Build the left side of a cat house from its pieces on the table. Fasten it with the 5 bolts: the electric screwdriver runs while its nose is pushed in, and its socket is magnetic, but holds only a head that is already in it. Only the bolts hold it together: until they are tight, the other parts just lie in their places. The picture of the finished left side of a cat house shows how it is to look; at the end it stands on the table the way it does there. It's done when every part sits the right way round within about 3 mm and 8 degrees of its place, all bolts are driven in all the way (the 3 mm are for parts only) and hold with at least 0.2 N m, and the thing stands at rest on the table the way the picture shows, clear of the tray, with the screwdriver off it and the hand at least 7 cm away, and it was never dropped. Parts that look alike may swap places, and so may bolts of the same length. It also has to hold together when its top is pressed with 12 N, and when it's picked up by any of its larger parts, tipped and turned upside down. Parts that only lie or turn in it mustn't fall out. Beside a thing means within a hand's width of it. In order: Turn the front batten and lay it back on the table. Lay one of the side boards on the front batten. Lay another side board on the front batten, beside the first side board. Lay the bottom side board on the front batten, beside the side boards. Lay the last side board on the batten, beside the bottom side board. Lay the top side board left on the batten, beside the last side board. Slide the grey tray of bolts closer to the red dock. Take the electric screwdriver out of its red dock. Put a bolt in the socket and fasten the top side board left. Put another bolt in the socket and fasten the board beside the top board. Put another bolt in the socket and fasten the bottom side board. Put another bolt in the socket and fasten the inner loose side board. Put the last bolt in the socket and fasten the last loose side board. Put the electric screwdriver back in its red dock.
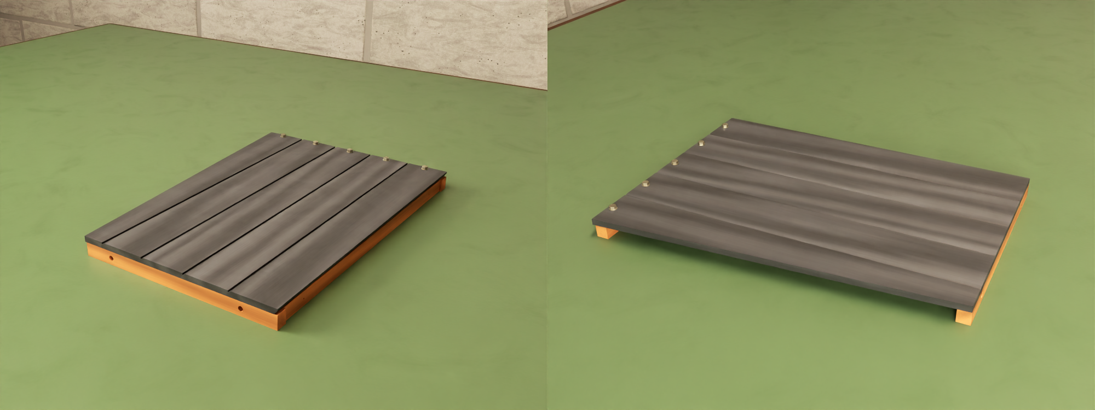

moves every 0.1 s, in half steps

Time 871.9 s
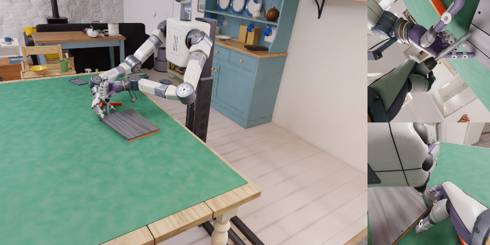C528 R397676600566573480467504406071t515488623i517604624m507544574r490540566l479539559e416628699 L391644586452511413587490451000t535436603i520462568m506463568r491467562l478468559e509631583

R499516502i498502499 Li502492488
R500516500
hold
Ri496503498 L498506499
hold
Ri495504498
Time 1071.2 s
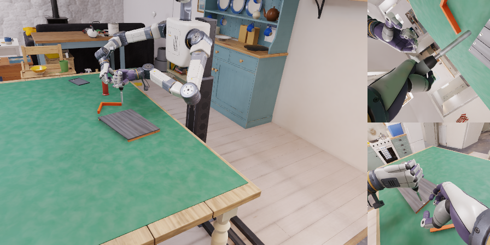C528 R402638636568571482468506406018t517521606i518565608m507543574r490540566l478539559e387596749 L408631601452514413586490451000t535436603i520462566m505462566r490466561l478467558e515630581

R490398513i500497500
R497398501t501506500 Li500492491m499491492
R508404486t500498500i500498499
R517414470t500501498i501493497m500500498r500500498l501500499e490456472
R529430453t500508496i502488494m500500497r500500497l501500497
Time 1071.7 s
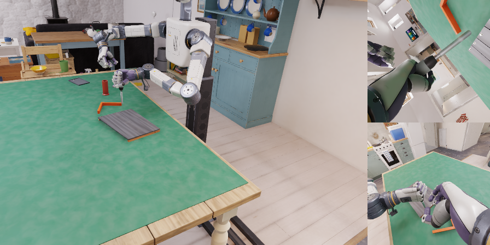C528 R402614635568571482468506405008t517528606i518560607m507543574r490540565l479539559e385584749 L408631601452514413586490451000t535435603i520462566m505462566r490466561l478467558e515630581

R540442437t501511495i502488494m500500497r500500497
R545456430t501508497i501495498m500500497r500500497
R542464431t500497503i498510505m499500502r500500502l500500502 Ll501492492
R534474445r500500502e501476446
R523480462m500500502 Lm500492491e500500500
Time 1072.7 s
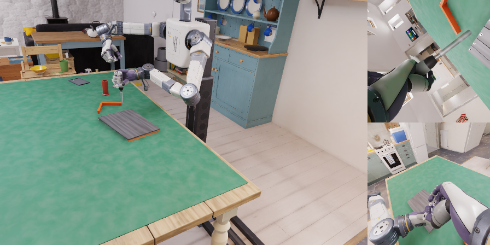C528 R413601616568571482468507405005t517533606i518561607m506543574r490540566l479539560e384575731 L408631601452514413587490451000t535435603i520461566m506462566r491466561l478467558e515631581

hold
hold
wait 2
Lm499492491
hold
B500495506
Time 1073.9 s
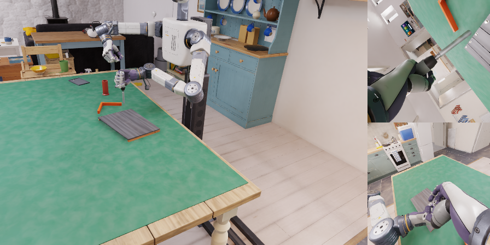C528 R416601616570571488477507403005t517533606i518561607m506543574r490540566l479539560e375575728 L412631601460514409591490459000t535435603i520461566m505462566r491466561l478467558e521631593

Ll499492490 B494445565
B491440570
Li501491492 B487435575
B482433579
B478434580
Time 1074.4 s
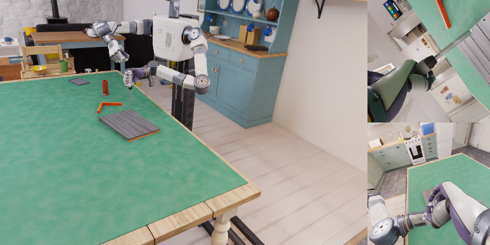C528 R427601624570571508505507400005t517533606i518561607m506543574r490540566l479539560e358575721 L427631608487514402598490486000t535435603i520461567m505462566r491466561l478467558e534631629

B475435579
Li501492491 B473439575
Lr498492495 B471446571
L500500500501498498500m500492491 B470453565
Ll500491490 B472459559
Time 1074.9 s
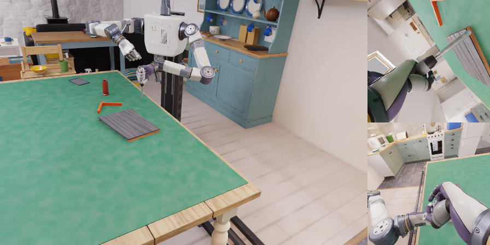C528 R442601642565571527532507406005t517533606i518561607m506543574r490540566l479539560e350575715 L447631626515514402599490513000t535435603i520461566m505462566r490466561l478467558e544631675

L503498499500500500500 B475466551
L499500497 B479474541
Li500492491 B484481530
B489489518
B495496508
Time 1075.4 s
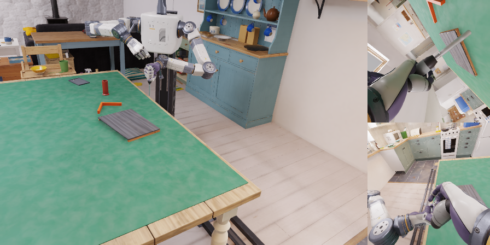C528 R451601653561571536545506411005t517533606i518561607m506543574r490540566l479539560e349575713 L458631638528514405596490527000t535435603i520461566m506462566r490466561l478467558e548631700

hold
Ll499492491
hold
hold
hold
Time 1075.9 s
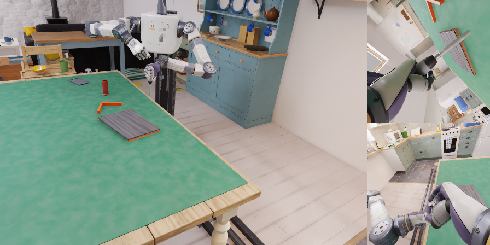C528 R452601652561571536545507411005t517533606i518561607m506543574r490540566l479539560e349575713 L458631638528514405596490527000t535435603i520461566m506462566r490466561l478467558e548631700

hold
hold
Lm499491492
hold
hold
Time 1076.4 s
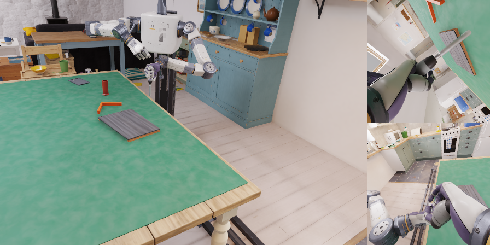C528 R452601653561571536545506411005t517533606i518561607m506543574r490540566l479539560e349575713 L458631638528514405596490527000t535435603i520461566m505462566r490466561l478467558e548631700

hold
hold
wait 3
R497500503
R491504507497498503500
R477510514494496504500
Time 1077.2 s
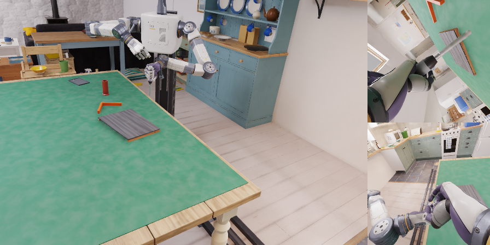C528 R451601653560571536545506411005t517533606i518561607m506543574r490540566l479539560e349575713 L458631638528514405596490527000t535435603i520461566m505462566r490466561l478467558e548631700

R459520524490492509500 Lm499492491
R442528534486490512500
R429534544483488514500
R421538549482486516500e446506560 Lr499492495
R418540550481484518500
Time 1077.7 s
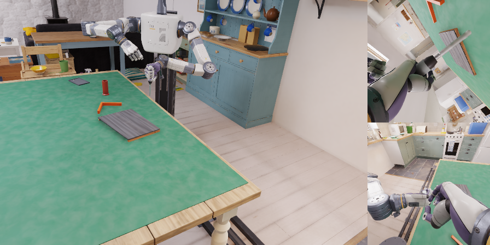C528 R436609662550581531552500415005t517533606i518561607m506543574r490540566l479539560e338577724 L458631638528514405596490527000t535435603i520461566m505462566r490466561l478467558e548631700

R418542550483482519500
R418542550485482520500
R416540549486482518500
R416542549488480519500e464502565
R416542549490480519500 Le498502499
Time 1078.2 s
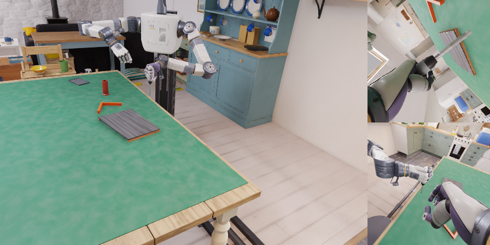C528 R416619673533591526564498423005t517533606i518561607m506543574r490540566l479539560e327580741 L458631638528514405596490527000t535435603i520461566m505462566r491466561l478467558e548631700

R417540547490478518500
R417542547491478516500 Lm500492491
R419546548493478517500
R417542547495476517500
R415542546496476516500
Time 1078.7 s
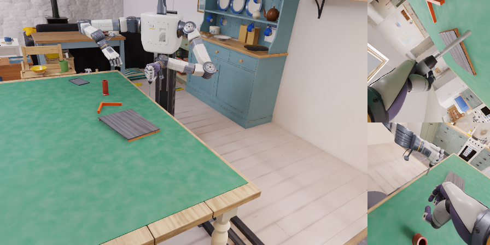C528 R392631686513597522578504438005t517533606i518561607m506543574r490540566l479539560e321580757 L458631638528514405596490527000t535435603i520461566m506462566r491466561l478467558e548631700

R414544548498476514500
R414544548498474514500
R414544548499474513500 Li501492490
R417542547500474511500
R417542547501474509500
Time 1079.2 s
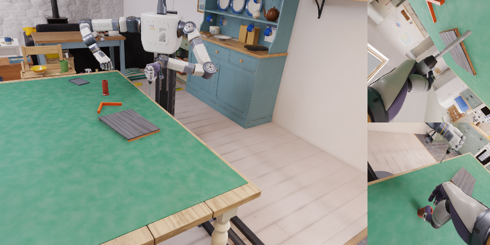C528 R372641697499598521588511454005t517533606i518561607m506543574r490540566l479539560e319581770 L458631638528514405596490527000t535435603i520461566m506462566r491466561l478467558e548631700

R416544549501472509500 Lm499491492
R416544549503472508500 Ll500492490
R416544549504470506500
R414544548505472504500 Li500492491
R414544548504472502500
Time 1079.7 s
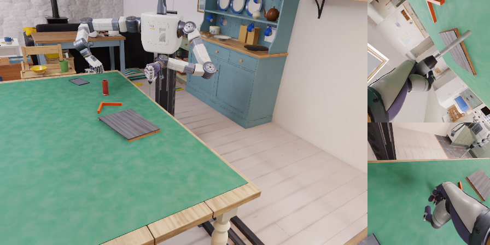C528 R348653711487597521596518479005t517533606i518561607m506543574r490540566l479539560e318581778 L458631638528514405596490527000t535436603i520461566m505462566r491466561l478467558e548631700

R414544548504472500500
R415542546505472498500
R412544547505472498500e499500497
R413544546506472496500
R413542546505472493500
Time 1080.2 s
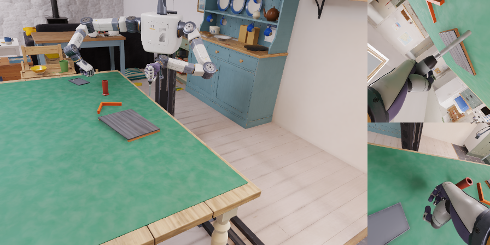C528 R326664723484596522599516503005t517533606i518561607m506543574r490540566l479539560e318582779 L458631638528514405596490527000t535436603i520461566m505462566r491466561l478467558e548632700

R412544547506472492500 Ll499492491
R412544547506474492500 Li501492492
R413544546505474489500
R416542545505476487500 Lm500492491
R426536540505478489500 Lr498492494
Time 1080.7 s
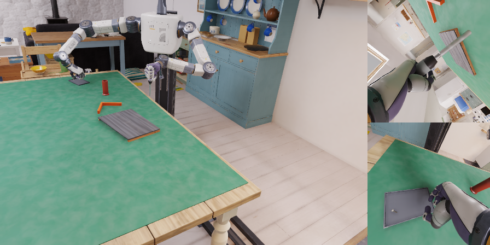C528 R306674734488597523597507524005t517533606i518561607m506543574r490540566l479539560e319587773 L458631638528514405596490527000t535436603i520461566m505462566r491466561l478467558e548632700

R438530534504482491500
R455520524502486494500
R472514514502492496500
R487506505 Lr499492495
R497502503502498501500
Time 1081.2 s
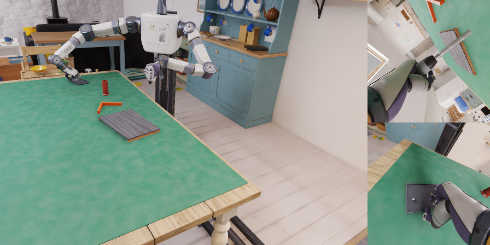C528 R294680740492597524594499535005t517533606i518561607m506543574r490540566l479539560e321593766 L458631638528514405596490527000t535435603i520461566m506462566r490466561l478467558e548632700

Li500492492
hold
hold
Li500492491
hold
Lm499491492
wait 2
Li501492491
hold
Ll500492491
hold
Lr498492496
hold
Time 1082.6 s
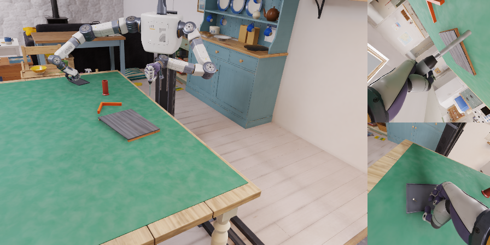C528 R294680740491597525593500536005t517533606i518561607m506543574r490540566l479539560e321593766 L458631638528514405596490527000t535435603i520461566m505462566r490466561l478467558e548632700

hold
hold
Lr499492495
hold
hold
hold
hold
hold
hold
hold
Li501493490
hold
Ll499492491
hold
hold
hold
Li500492491
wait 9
Lm500492492
hold
hold
hold
hold
Li501492492
hold
Ll500492491
hold
R499500502
R495500511
R491502522
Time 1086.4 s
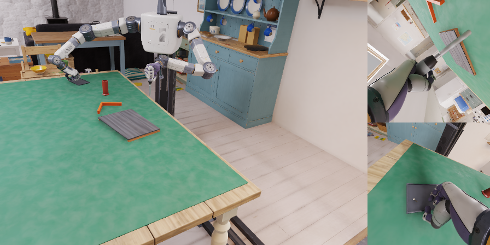C528 R294680741491597525593500536005t517533606i518561607m506543574r490540566l479539560e321593767 L458631638528514405596490527000t535435603i520461566m506462566r491466561l478467558e548632700

R486504538
R484506543
R485510535 Lm499492492
R491516520
R496518509 Li500492491
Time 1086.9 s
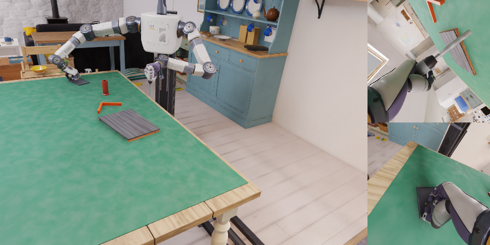C528 R290682749491597525593500536005t517533606i518561607m506543574r490540566l479539560e321593770 L458631638528514405596490527000t535435603i520461566m505462566r491466561l478467558e548632700

R499516502
R500510500
R500508500
hold
Rt500500501i500500501
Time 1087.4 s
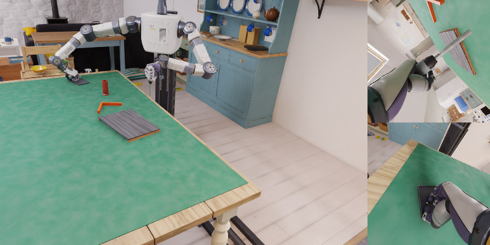C528 R290684749491597524593500536004t518533606i518561607m506543574r490540566l479539560e321594769 L459631638528514405596490527000t535435603i520461567m505462566r491466561l478467558e548632700

Rt500501500i500499500
Rt500504499i500497499m500500498r500500498l500500498 Ll499492491
Rt500506498i501495498m500500497r500500497 Li501493490
Rm500500497l501500497
Rm500500497r500500497
Rm500500497r500500497l501501497
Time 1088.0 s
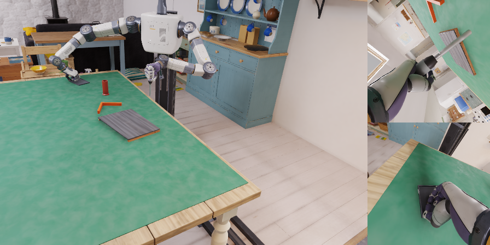C528 R290684749490597524593500536000t518538604i519557605m506543570r490540562l479539557e321594769 L458631638528514405596490527000t535435603i520461566m505462566r491466561l478467558e548632700

Rt500503500i500499500m500500497r500500497 Li501492491
R502500501i500498500m500500497r500500497l500500498
Rm500500497r500500497l500500498e501496494
Rt499503500i500498500m500500497l500500498
R500506500i500498500m500500497r500501498l500500498
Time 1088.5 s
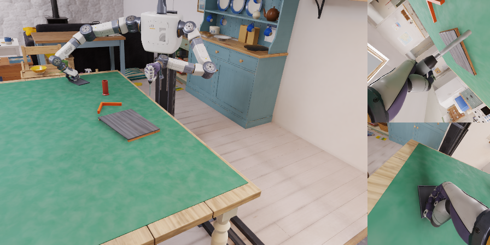C528 R290684749491597525593500536000t519540604i519555605m506543565r490540558l479540553e321594769 L458631638528514405596490527000t535435603i520461566m505462566r491466561l478467558e548631700

Rm500501498l500501498
Rt499502500i500497500m500501498r500501498
Rt500503499m500501499r499501499
Rm500501499r499501499l500501499
Rr499502499 Ll500492491
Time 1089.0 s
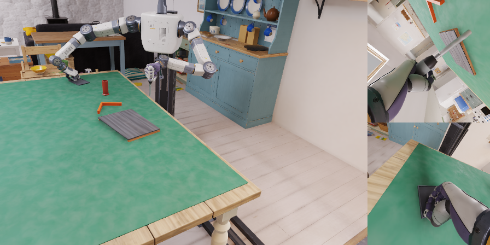C528 R290684749491597524593500536000t519541605i519554606m506545563r490543556l478542551e321594769 L459631638528514405596490527000t535435603i520461566m505462566r491466561l478467558e548631700

hold
Li500492491
Rt500504499i501496499
Rt501509496i502492496m500500501r500500501l500500501
Rt501514491i502488492
Ri502487492
Rt501515491r500500499
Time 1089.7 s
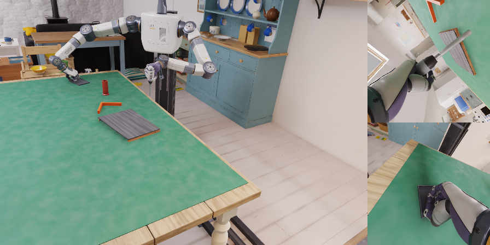C528 R290684749491596525593500536000t518541605i521554606m506545564r490543557l478542552e321594769 L459631638528514405596490527000t535435603i520461566m505462566r491466561l478467558e548631700

R500500500m500500499l501500499
R501496498 Ll499492491
R501488498i503486491 Li501492491
R500478500
R499470502
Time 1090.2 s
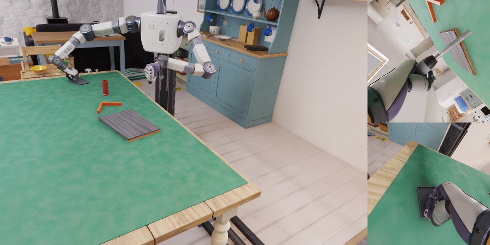C528 R290682749491597525593500536000t518542605i519554607m506545563r490543556l478542551e321592770 L458631638528514405596490527000t535435603i520461566m505462566r491466561l478467558e548631700

R499466502
R499464502
R500466500i503486490
R500476500
hold
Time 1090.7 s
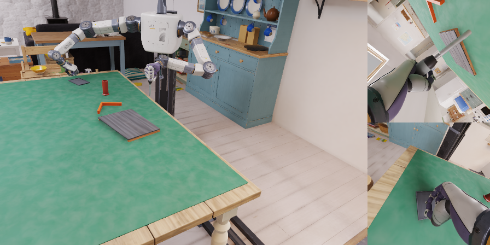C528 R290674749491597524593500536000t518542605i519554607m506545563r490543556l478542551e319588774 L458631638528514405596490527000t535435603i520461566m505462566r491466561l478467558e548631700

R500498500
hold
hold
hold
Rt503514491
hold
Ll500492491
hold
hold
hold
hold
hold
hold
hold
hold
Ll499492491
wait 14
Rt503514492
Ll500492491
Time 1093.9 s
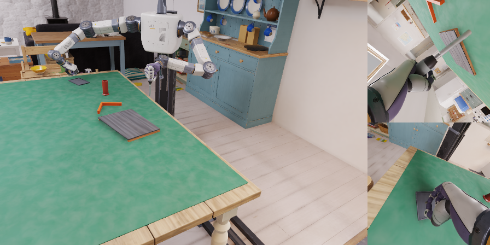C528 R290674749491597525593500536000t518542605i519554607m506545563r490543556l478542551e319588774 L458631638528514405596490527000t535435603i520461566m505462566r491466561l478467558e548631700

Ri503486489
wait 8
Ll499492491
hold
hold
hold
R500496500 L498498499502498501500
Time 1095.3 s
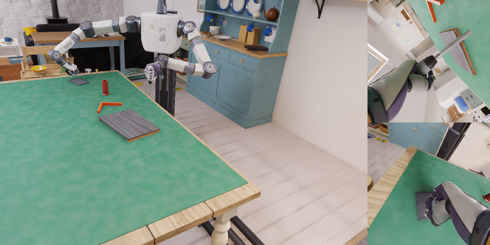C528 R290674749491597525593500536000t518542605i519554607m506545563r490543556l478542551e319588774 L458631638528514405596490527000t535435603i520461566m505462566r491466561l478467558e548631700

R502488501 L494496499503496503500
R500480500 L484494496507492509500
R500474500 L477492492508488517500
R500472500 L470488489510484522500
R500474500 L462484486513480525500
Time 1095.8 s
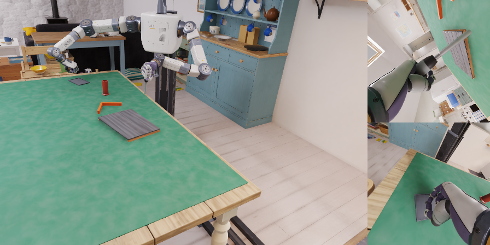C528 R290668749491597524593500536000t518542605i519554607m506545563r490543556l478542551e319585777 L453630636535523409593499536000t535435603i520461566m505462566r491466561l478467558e540634699

R500480500 L459482485517476527500
L457482484516476529500
Rt504513492 L457484484516476529500
L457484484516476529500
R499500502 L459482485516476529500
